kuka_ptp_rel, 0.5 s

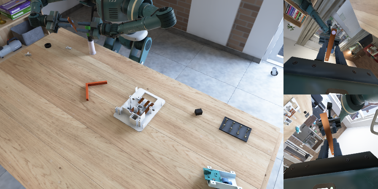R joints 87 41 -84 93 -4 63 124, 410 -7 354, -42 91 0, -79 -36 50, 15. L joints -51 125 44 141 120 27 7, 380 27 331, 43 -90 0, 78 37 -50, 28. Torso joints 330. Base. Camera 1104 957 1027, -55 -38 -75, -57 82 0

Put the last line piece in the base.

R: GRIP(0.2)
L: PTP_REL {A1 -0.71, A2 5.59, A3 1.03, A4 -1.91, A5 3.88, A6 3.36, A7 -1.28}
